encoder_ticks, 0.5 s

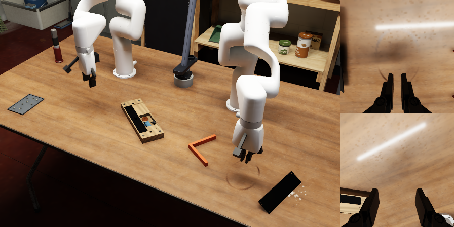R joints -6 -19 14 149 6 50 31, 399 -281 150, 0 0 -100, -45 -89 0, 58. L joints -27 10 5 126 -2 44 -24, 497 508 105, -1 0 -100, -6 -100 0, 12. Camera 1548 773 1049, -71 -39 -58, -48 88 0
1984,1834,2205,3743,2112,2614,2395,58,1736,2167,2111,3481,2028,2549,1771,12

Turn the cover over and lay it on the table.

1984,1835,2205,3743,2113,2614,2395,58,1642,2317,2076,3282,2029,2594,1501,12
